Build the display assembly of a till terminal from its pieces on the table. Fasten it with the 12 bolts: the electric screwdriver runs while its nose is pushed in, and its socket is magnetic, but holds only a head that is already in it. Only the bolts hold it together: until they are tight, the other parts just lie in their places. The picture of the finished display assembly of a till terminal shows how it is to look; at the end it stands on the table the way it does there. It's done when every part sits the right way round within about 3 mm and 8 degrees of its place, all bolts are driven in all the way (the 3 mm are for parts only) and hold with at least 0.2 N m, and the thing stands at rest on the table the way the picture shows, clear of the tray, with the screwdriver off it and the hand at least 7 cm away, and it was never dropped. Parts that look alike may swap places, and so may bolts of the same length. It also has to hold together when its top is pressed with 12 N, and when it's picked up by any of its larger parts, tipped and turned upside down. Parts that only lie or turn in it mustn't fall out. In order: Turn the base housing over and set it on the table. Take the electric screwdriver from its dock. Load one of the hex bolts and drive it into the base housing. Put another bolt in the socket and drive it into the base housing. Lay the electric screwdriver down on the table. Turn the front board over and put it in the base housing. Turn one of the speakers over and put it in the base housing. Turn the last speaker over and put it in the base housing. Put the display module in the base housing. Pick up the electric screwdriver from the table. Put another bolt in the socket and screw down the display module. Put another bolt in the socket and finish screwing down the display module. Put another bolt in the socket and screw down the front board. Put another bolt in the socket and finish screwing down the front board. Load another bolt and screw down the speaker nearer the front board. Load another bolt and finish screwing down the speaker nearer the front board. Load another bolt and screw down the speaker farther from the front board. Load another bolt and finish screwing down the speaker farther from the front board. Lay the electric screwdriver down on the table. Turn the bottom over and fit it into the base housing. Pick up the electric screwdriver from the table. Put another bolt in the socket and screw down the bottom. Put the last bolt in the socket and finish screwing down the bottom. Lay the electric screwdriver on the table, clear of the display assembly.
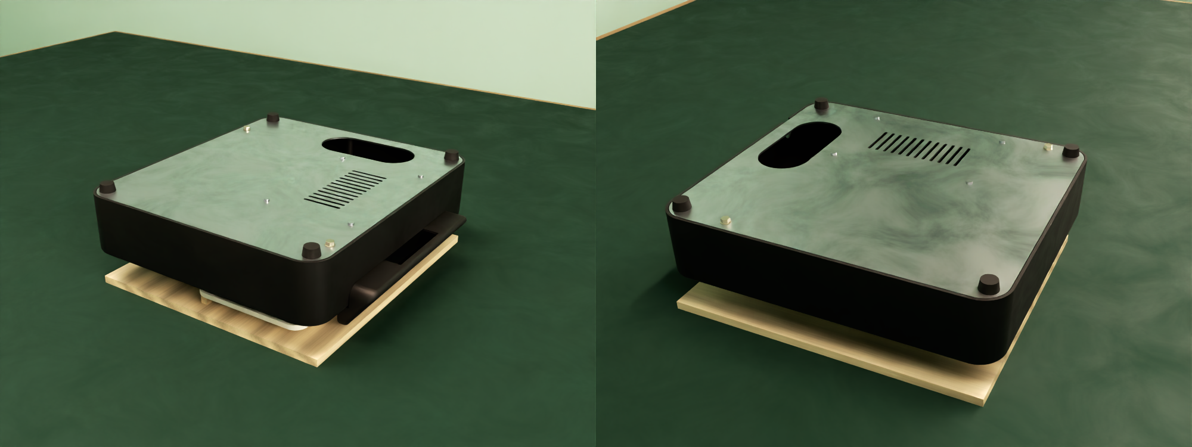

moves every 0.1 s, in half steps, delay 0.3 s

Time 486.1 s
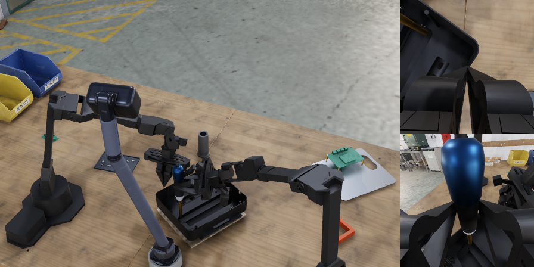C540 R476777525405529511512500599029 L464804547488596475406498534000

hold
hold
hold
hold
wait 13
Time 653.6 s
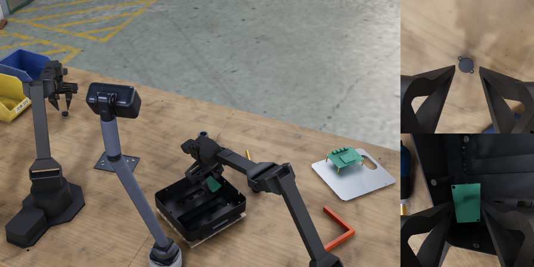C540 R505814557514598511421518442038 L351819677503600498401503489037

hold
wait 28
R502490502502502500514
R502490502502502500505
hold
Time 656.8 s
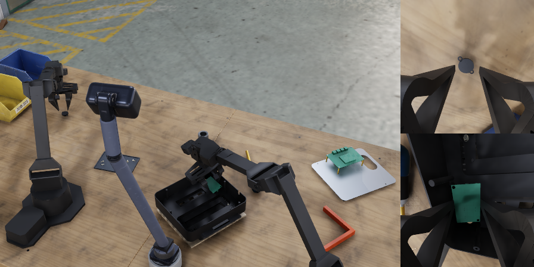C540 R505815557514598511421518442038 L351819677503600498401503489037

hold
R504490504502502500495
hold
R504490504502502502495
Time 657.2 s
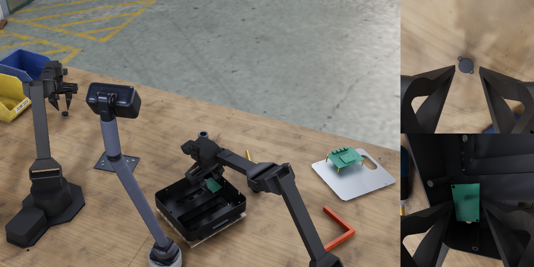C540 R505815557514598511420518442043 L351819677503600498401503489037

hold
hold
hold
hold
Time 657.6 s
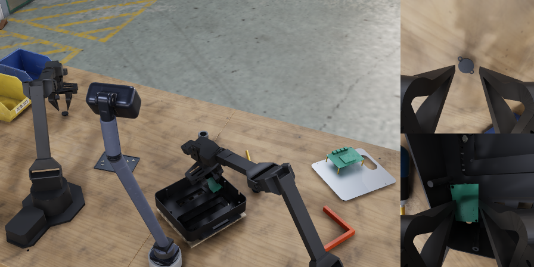C540 R505815556514598511420518442033 L351819677503600498401503489037

R501488506
R501486506504500502503
R503486506
R503486508504500502496
R503484508
R503482508
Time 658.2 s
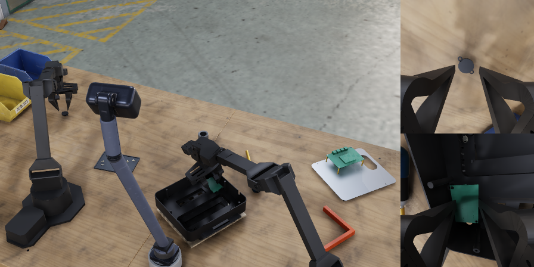C540 R505815556514598511420518442036 L351819677503600498401503489037

hold
R503482508
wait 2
R501482508
R497484506
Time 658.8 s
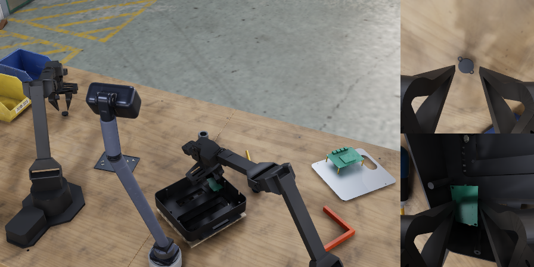C540 R505816557514598511420518442033 L351819677503600498401503489037

R496484504
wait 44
R498484504
R499484506
R501486506
hold
R503486506
hold
R505484507
hold
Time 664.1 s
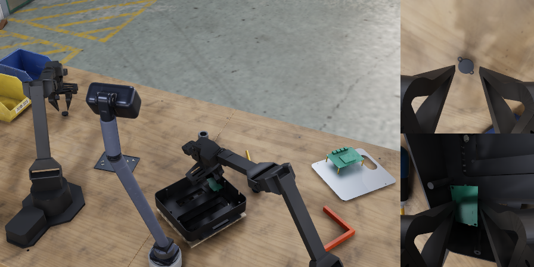C540 R505816557514598511420518442032 L351819676503600498401503489037

R507484509
R507484511
R505484513
R507484513
R507484515
R509484515
hold
R509484515
hold
hold
hold
R507484513
R503484510
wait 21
R503484508
hold
hold
hold
hold
hold
hold
hold
hold
hold
hold
hold
hold
hold
hold
hold
hold
hold
hold
hold
hold
R501484508
hold
hold
R501484510
R503486510
hold
R505484511
R507484511
R507484513
R509486513
hold
R511486515
hold
R511484515
hold
R509484515
R505484513
R503484510
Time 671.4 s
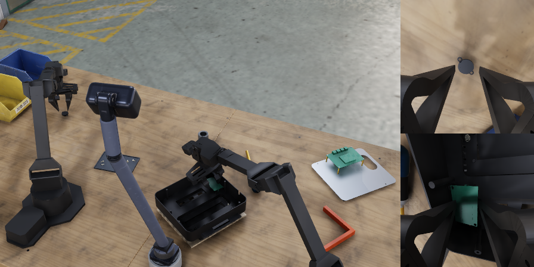C540 R506816557514598511421518442032 L351820676503600497401503489037

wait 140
R497482508
R493480505
R492476503
R490476503
R490476501
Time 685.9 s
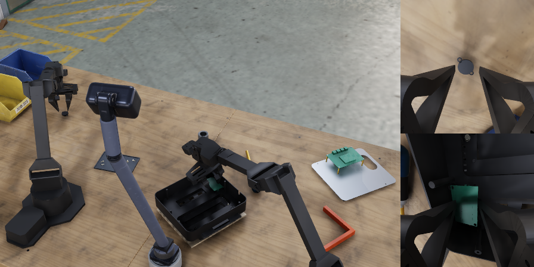C540 R506816557514598511421518442032 L351820676503600497401503489037

hold
R492478503
R493478505
hold
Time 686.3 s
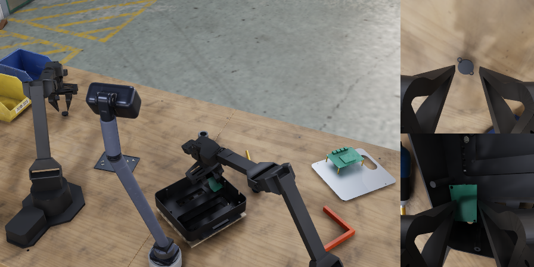C540 R505815557514598510420518442032 L351820676503600497401503489037

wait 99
R497482508
R499484508
R501484510
hold
hold
R501486510
R501486508
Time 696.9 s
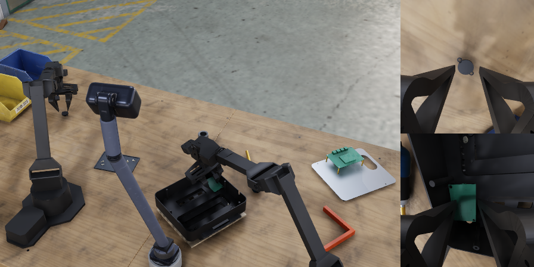C540 R505815557514598511420518442032 L351820676503600497401503489037

R503486508
hold
R505486507
hold
R503484508
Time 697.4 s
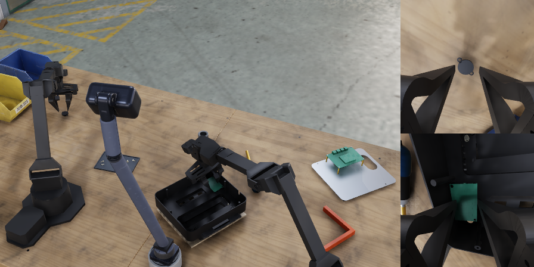C540 R505815557514598511420518442032 L351820676503600497401503489037

hold
hold
R498480504
R494480501
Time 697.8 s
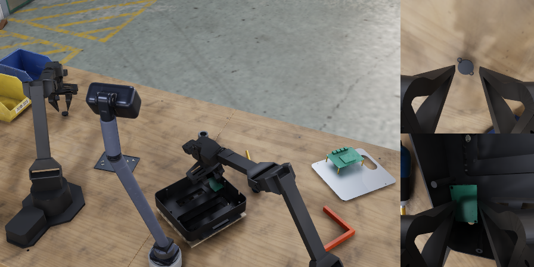C540 R506815557514598511420518442032 L351820676503600497401503489037

hold
hold
hold
hold
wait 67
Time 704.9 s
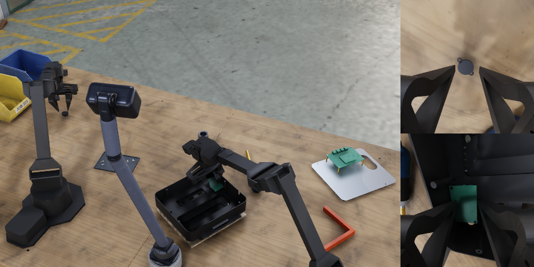C540 R506816557514598510420518442032 L351820676503600497401503489037

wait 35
R494474503
R490456503506500505500
R486438503507500507500
R484424502
R484412502509498507500
R486394503511498509500
R488380503513494511503
R493370507518488518500
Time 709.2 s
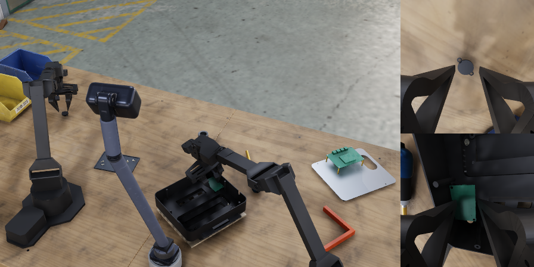C540 R505813556515598510420518442032 L351820676503600497401503489037

R499362510523480527503
R505348515530472537500
R513340515536468542500
R516330518542466544500
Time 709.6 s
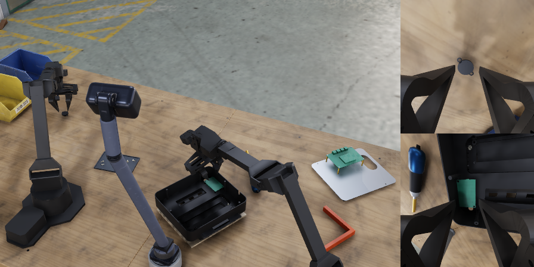C540 R504801556511599513422517439037 L351820676503600497401503489037

R515328514546468543500
R513330511550468541500
R511336511552470540500
R511346511549474535500
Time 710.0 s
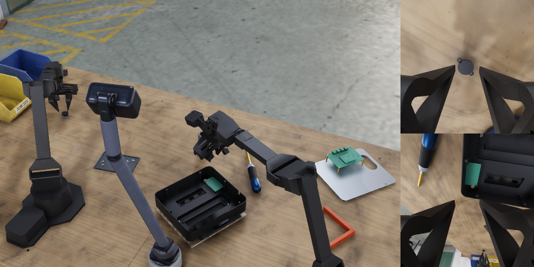C540 R505781559487595529432513427038 L351820676503600497401503489037

R511362509545480531500
R512390505534486524500
R508416501524492517500
R506440497517496512500
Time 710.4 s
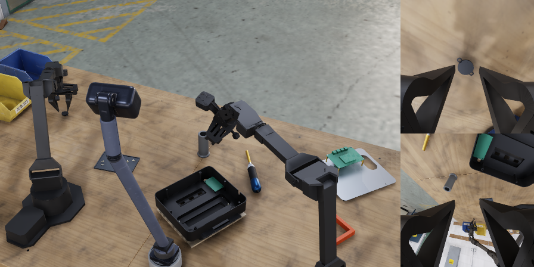C540 R507760561464581547443521420038 L351820676503600497401503489037

R505454494
hold
hold
hold
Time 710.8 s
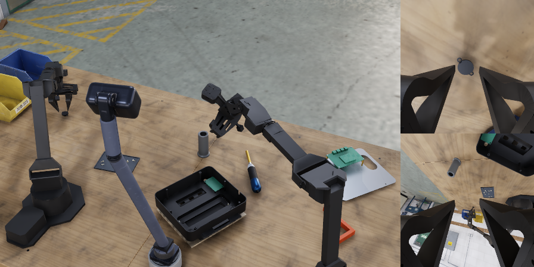C540 R507752562456573553446525420038 L351820676503600497401503489037

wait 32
L499484508
L503502508504506500500
L507520509504510500500
L507528507504512500500
L508524505
hold
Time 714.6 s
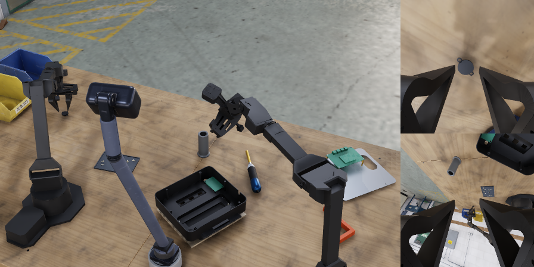C540 R507752562455572553446525420038 L351820676503600497401503490037

hold
hold
hold
hold
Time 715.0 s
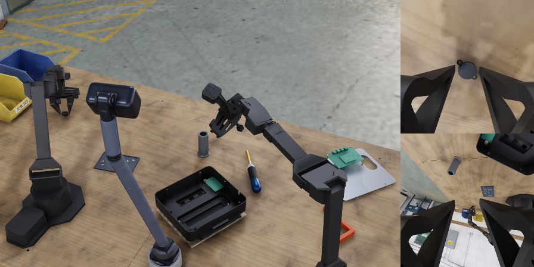C540 R507752562455572553446525420038 L352825677503600498400503494037

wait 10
L502494502502502500494
hold
L502494502502500500494
hold
L502494504504500500494
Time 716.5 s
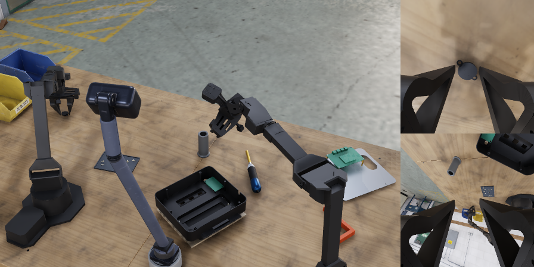C540 R507752562455572553446525420038 L352825677503600498400503494032

hold
hold
hold
hold
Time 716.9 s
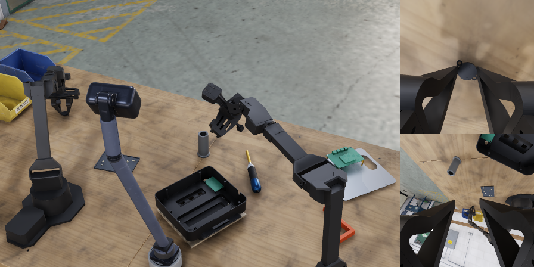C540 R507752562455572553446525420038 L352825677503600498400503495027

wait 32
R502470498 L502476504504500500500
R500480502506500503500 L501440510508500501500
R495486506 L507414507508504499500
R493488507504500502500 L522400496509508493500
R493492507 L546400483508514483500
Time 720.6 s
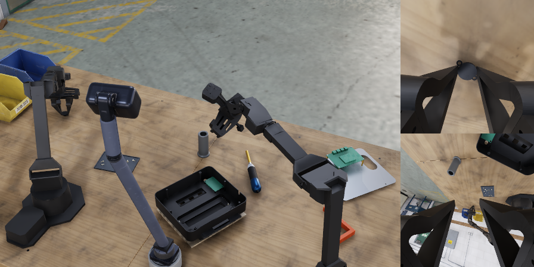C540 R507752562455572553446525420038 L352825677503600498400503495027

R491490507 L574414463505520474500
R491488505 L596432444499524466500
R491486507 L611436435496528459500
R491486507 L620436430497530455500
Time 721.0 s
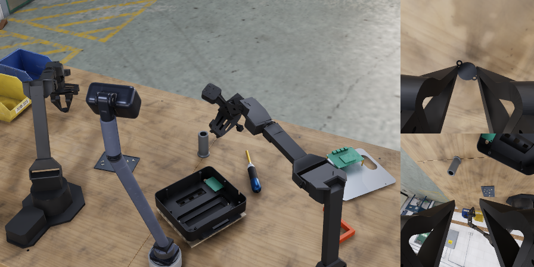C540 R507753563456572553446525420038 L354818675507600498400506498027

R491486507 L622432428497530455500
R491486507 L622432428497530455500
R489486507 L620432428495528455500
R489488507 L618434426495528453500
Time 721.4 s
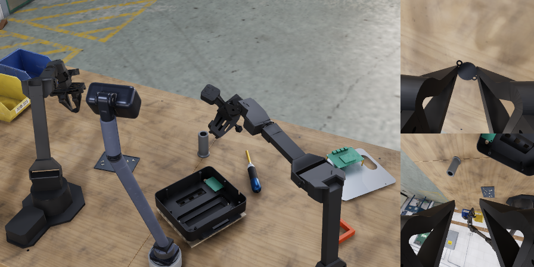C540 R506754564456572553446525420038 L370812665526596490404527511027

R489488509 L616434425493526453500
R489490511 L614434425495526453500
R489490511 L612436425493526455500
R489490511 L610438425495524455500
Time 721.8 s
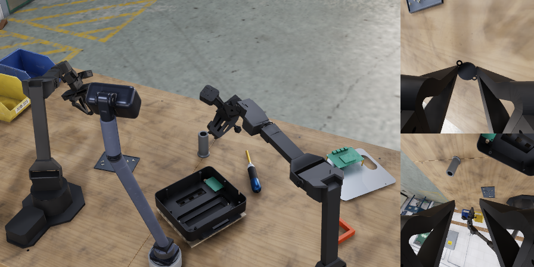C540 R505755565456572553446525420038 L388806653546586479417551523027

R489490509 L611438421493524455500
R489490509 L611436421493522455500
R489490511 L611434421491520455500
R489490511 L610434423491518455500
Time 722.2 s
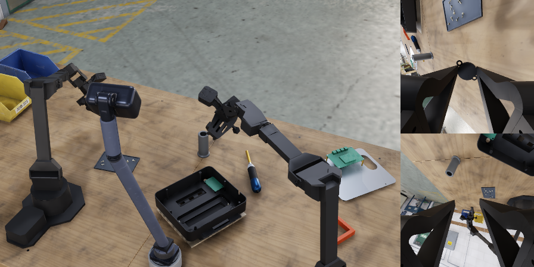C540 R504757566456572553446525420038 L406800641562571465436571530027

R491490511504500502500 L611438421491518453500
R491490511 L611442421491516455500
R491488511 L611450421486514456500
R491488509 L610452423484512458500
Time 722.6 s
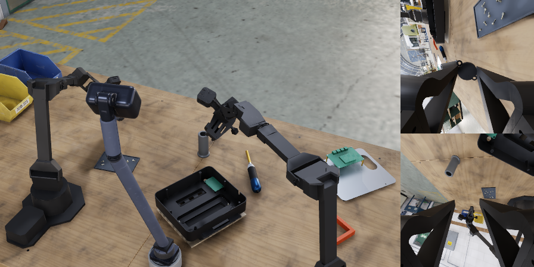C540 R503759567456572553446525420038 L423793628572551453458586529027

R491486509 L608452423484512456500
R491486509 L608452425482510458500
R489486509 L608452425482508458500
R489486509 L610452427482506460500
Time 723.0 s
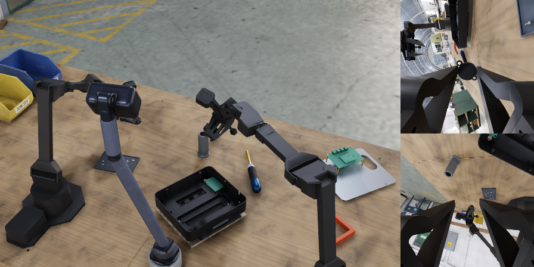C540 R503760569456573553446525420038 L440787616577530443481595524027

R489486509 L612456429482504460500
R489486509 L614456431482502462500
R491486509 L615454433482500462500
R491486509 L615450433484498462500
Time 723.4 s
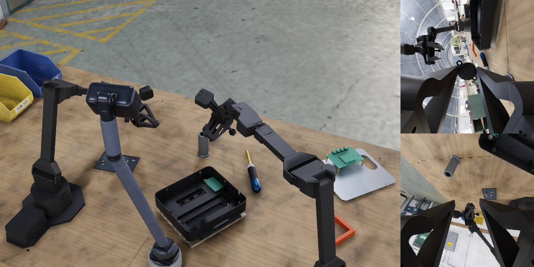C540 R502762570456573553446525420038 L458781604578507437504599516027

R491486509 L613446435484498462500
R491484507 L605446438484498464500
R491482507 L594450443485498468500
R491480505 L579456456489496473500
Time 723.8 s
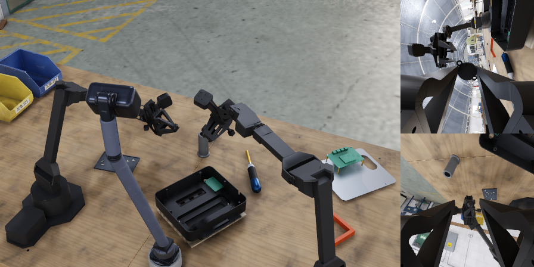C540 R501763571456573553446525420038 L476775592576485437523597504027

R491480505 L557466470492496479500
R492482503 L536472486496496483500
L519478496
R494482503
